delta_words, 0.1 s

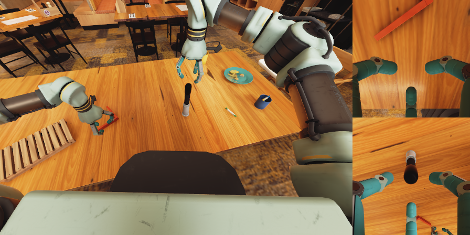R 68 320 465, 0 100 0, -52 0 -85, 63, tips 0 -40 147, 34 20 147, -34 20 147. L -370 513 313, 0 100 0, 72 0 69, 46, tips 0 31 132, 27 -16 132, -27 -16 132. Base. Camera 603, 0 81 58, 100 0 0

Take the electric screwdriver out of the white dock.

R left 10 down 9 away 4 tipaway 0 open 1t500500500i500500500m500500500 L right 0 tipaway 0 open 1t500500500i500500500m500500500 B500500500
